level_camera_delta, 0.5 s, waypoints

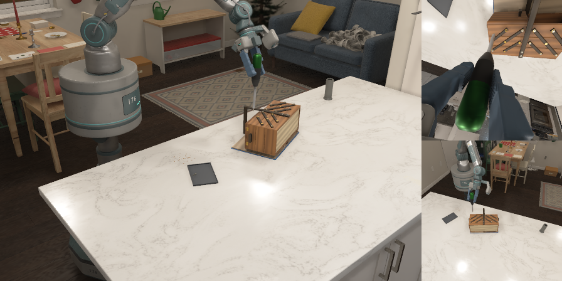R 190 576 1655, 31 85 -43, 75 7 66, 36. Base. Camera 1674, -1 47 88, 100 1 0

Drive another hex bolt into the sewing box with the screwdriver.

R517521518504506494464 B500500500
